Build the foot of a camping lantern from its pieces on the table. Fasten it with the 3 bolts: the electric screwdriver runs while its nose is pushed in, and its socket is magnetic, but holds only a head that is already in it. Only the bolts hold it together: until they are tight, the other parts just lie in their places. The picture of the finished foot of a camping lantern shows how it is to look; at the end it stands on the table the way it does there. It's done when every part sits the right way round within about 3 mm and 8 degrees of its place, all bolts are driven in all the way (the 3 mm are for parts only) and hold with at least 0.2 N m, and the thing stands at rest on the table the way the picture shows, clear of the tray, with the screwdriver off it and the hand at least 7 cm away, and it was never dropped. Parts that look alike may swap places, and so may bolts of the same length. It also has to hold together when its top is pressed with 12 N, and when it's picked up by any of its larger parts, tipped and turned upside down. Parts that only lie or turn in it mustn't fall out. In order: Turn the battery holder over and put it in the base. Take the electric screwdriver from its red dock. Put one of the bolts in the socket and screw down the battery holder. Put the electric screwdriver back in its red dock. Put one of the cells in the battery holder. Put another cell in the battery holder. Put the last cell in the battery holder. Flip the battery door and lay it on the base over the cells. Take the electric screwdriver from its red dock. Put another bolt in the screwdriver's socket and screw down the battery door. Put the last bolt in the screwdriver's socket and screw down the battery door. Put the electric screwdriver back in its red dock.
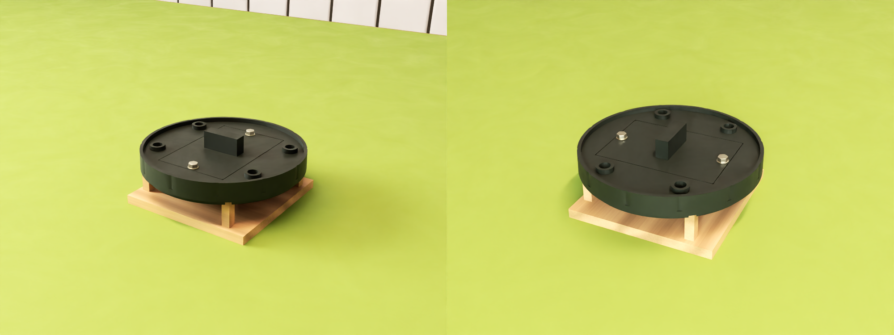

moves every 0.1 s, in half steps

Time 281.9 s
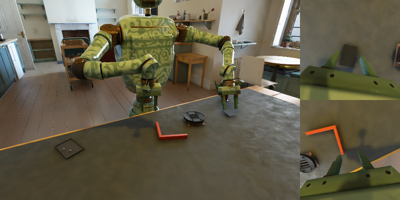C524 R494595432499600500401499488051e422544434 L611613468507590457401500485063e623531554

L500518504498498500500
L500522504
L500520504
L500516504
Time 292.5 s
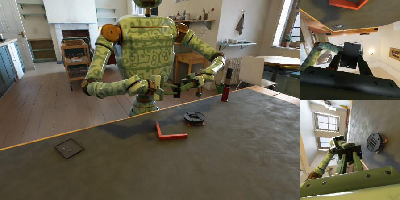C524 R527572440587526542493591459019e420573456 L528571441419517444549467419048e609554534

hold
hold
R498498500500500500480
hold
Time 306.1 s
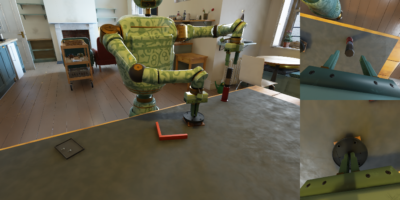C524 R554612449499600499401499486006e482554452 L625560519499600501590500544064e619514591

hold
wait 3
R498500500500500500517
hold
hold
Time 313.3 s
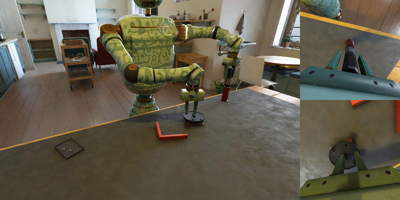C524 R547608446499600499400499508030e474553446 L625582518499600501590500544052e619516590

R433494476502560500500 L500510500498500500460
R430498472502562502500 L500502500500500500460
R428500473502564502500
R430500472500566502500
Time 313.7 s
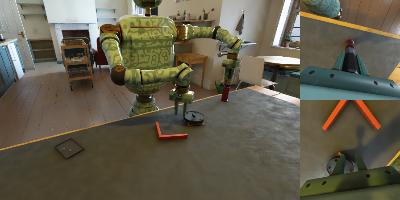C524 R532607441499600500414499551030e460553440 L625583518498600501590501544032e619516590

R428500473500566500500
R428500473502566500500
R426502473502566502500
R426502473502564502500
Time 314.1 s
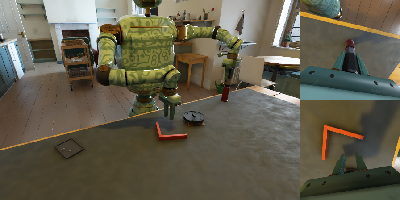C524 R517607435500600501449499586030e445552436 L625583518498600501590501544032e619516590

R428500469500564500500
R430498468500566500500
R430500470500566502500
R428502473502564502500
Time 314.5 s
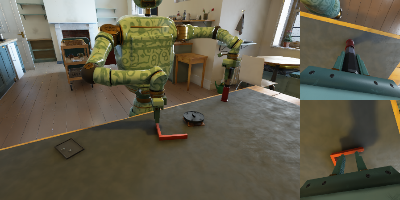C524 R501607428500600501496499600030e429549435 L625583518498600501590501544032e619516590

R422502471500564500500e429492511
R420502472500566500500
R422502471500566500500
R424500469500566500500
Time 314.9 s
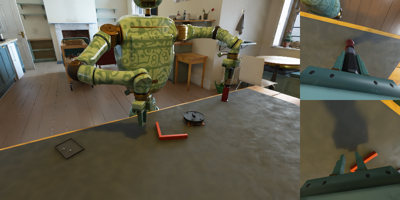C524 R485608422501600501544499590030e414546437 L625583518498600501590501544032e619516590

R426498471500564500500
R428498473502564500500
R430498472502564500500
R430498468500564500500
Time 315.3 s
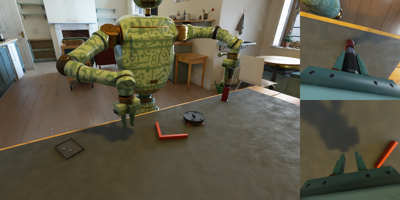C524 R469607416502600501581498558030e402541441 L625583518498600501590501544032e619516590

R426500469500566502500
R424502471500566502500
R430500470500564500500
R434498470500564500500
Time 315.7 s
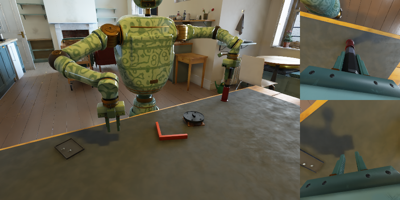C524 R453608409502600500599498513030e393536445 L625583518498600501590501544032e619516590

R430498472500564500500
R424498475500564500500
R424498475500566500500
R426498475500566500500
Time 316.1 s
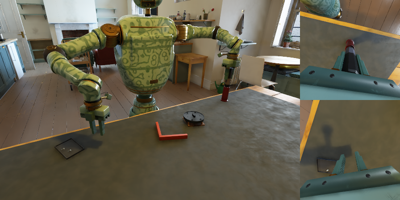C524 R438607403502600500593498464030e386532449 L625583518498600501590501544032e619516590

R428496473500564500500
R430496470500562500500
R432500472498562500500
R435508476500560502500
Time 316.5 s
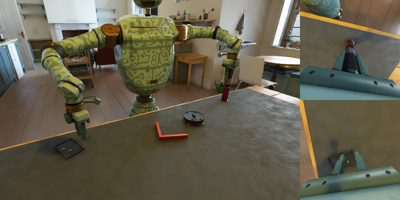C524 R423607397502600499566498425030e382529452 L625583518498600501590501544032e619516590

R441518477500558502500
R449524480500554500500
R460528485498546500500
R469526490498536500500
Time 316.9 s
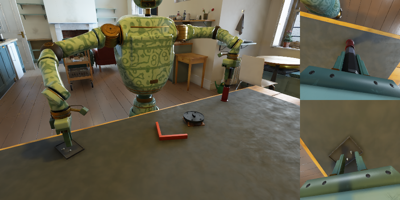C524 R412612392501600499532499405030e382530453 L625583518498600501590501544032e619516590

R479520493500524500500
R489512495500516500500
R496506499
hold
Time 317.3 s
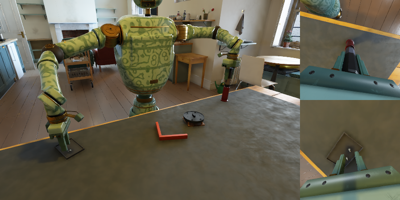C524 R408615391501600499518499402030e383531452 L625583518498600501590501544032e619516590

hold
hold
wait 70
R500500500500498500479
R502504500500494500500
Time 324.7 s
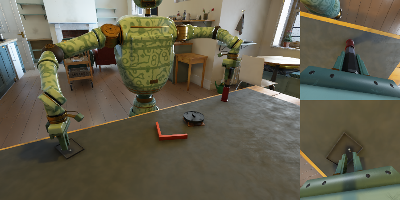C524 R409615391501600499520499402009e383531452 L625583518498600501590501544032e619516590

R504508500500488500500
R504510500500486502500
R502510498498488502500
R500510498498494500500
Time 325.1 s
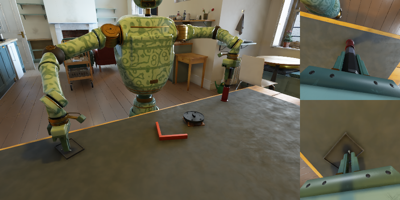C524 R409618391500600498529498404009e384532452 L625583518498600501590501544032e619516590

R498510500
R500508500
R500506500
R500506500
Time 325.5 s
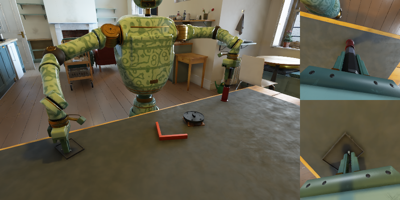C524 R409620391500600498529498404009e385533452 L625583518498600501590501544032e619516590

R500506500
R502504500
R500504502
R500504502
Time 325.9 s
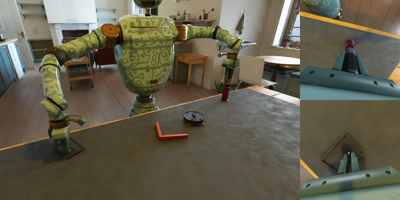C524 R409621390501600498529498404009e385534451 L625583518498600501590501544032e619516590

R500500500
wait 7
R498500502
R498502502
hold
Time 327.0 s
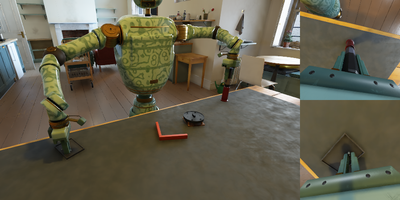C524 R409621391501600498529498404009e385534451 L625583518498600501590501544032e619516590

hold
R498502500500500500491
hold
hold
R500502500 L500500500
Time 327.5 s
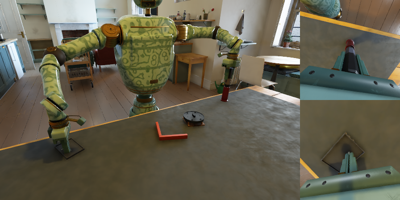C524 R409621391501600498529498404001e385534451 L625583518498600501590501544032e619516590

hold
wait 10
L500498500
R502498502 L500494500
R506490503502500500500 L500488500
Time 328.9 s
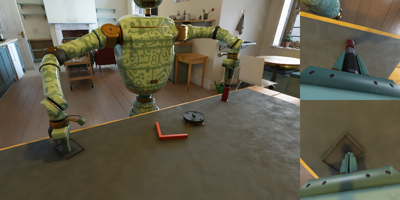C524 R409620391501600498529498404001e385534451 L625583518499600501590501544032e619516590

R515478508501498496500 L498476502
R528468515503498494500 L498464502
R543458521505498491500 L500454500
R558454525506498487500 L502448498
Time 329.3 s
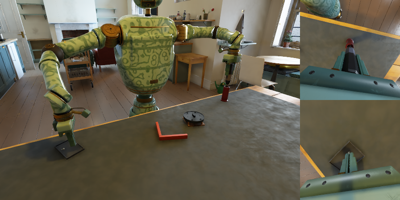C524 R417613394506600501530499405001e383531452 L625575518499600501590501544032e619515591

R572460531506496485500 L502448498
R583468536508496485500 L502448500
R593480535508496483500 L500448500
R599490534508496483500 L498448498
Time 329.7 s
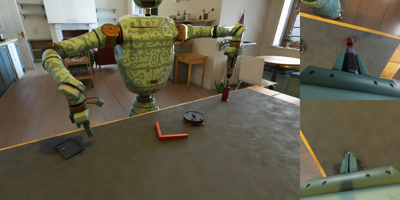C524 R435607401517598506532500405001e383530452 L625564518499600501590501544032e619514591

R602496540508496483500 L489454489498500502500
R602496546508496483500 L477462481499500506500
R602496546508496483500 L464472466497500508500
R602494544506496483500 L450482452492500513500
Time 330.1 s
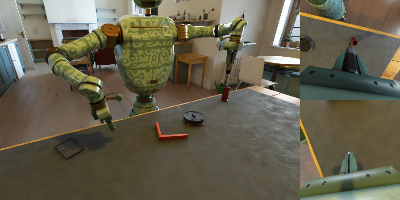C524 R457606411528595512535502406001e388534449 L619557513494600499590506544032e620513587

R602494544506496483500 L438490441492500515500
R602492546506498483500 L429494434492500515500
R600494544508498481500 L423496431492500517500
R596494541508496481500 L421496431492500517500e511488440
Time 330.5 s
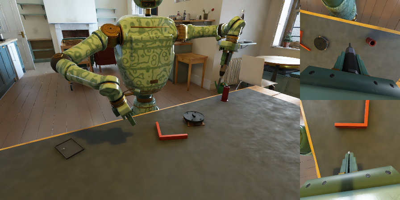C524 R479605420540590518538502407001e395540445 L604557498482598494588519544032e623512576

R596494541506496483500 L421496431490500517500
R598492542504498483500 L421496429490500517500
R602492544506498481500 L419502429490500517500
R604490542506496481500 L417502428490500519500
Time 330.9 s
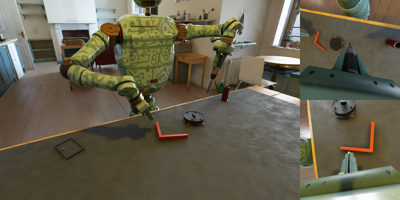C524 R501603429550583523540501408001e405547442 L587557483470595487585533542032e625511561

R602490542506496483500 L415500428490500519500e497502430
R593488539504498483500 L415500430490500517500
R581488534504498485500 L419500431490500517500
R564488528504498487500 L421502433492500517500
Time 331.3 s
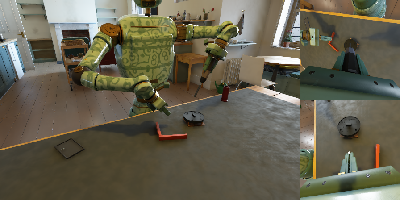C524 R520601437558576527542500409001e417554440 L569558468458589482580546539032e623512546

R545492521 L425500435492500517500
R526496513501500494500 L432502436492500517500
R513498506 L439510445492498513500
R502498502 L445516458493498511500
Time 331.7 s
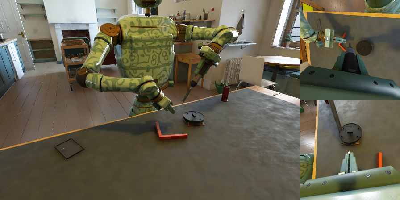C524 R526601439561574528543499410001e422556441 L555560455449583478574556537032e619516532

L458516473495500507500
L473514481
L485512490
L493508495
